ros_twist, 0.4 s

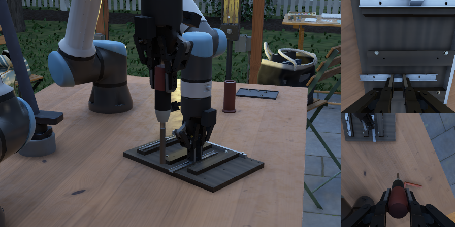R 434 -300 1069, 1 2 -100, 87 -50 0, 31. L 438 -1 803, 0 1 -100, 50 87 0, 17. Camera 687 -1263 1324, -23 92 -31, 97 24 0

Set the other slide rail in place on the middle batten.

right_twist: {linear: {x: 0.000, y: 0.000, z: 0.000}, angular: {x: 0.00, y: 0.00, z: 0.00}}
right_gripper: {position: 0.010}
left_twist: {linear: {x: 0.000, y: 0.000, z: 0.021}, angular: {x: 0.00, y: 0.00, z: 0.00}}
left_gripper: {position: 0.007}
